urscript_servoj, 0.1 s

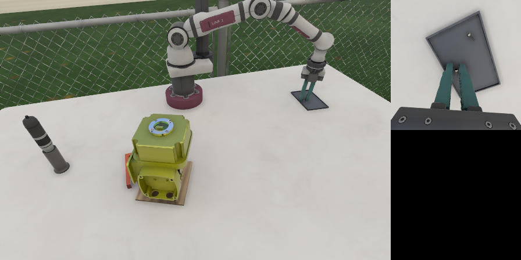R joints -73 66 56 -19 68 87, 161 513 15, 0 0 -100, 55 84 0, 12. Camera 866 -125 561, -74 15 -65, 22 97 -4
servoj([-1.2655, 1.1597, 0.9751, -0.3307, 1.1842, 1.5183])
rq_move(217)

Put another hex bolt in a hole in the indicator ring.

servoj([-1.2652, 1.1619, 0.9745, -0.3294, 1.1826, 1.5178])
rq_move(255)
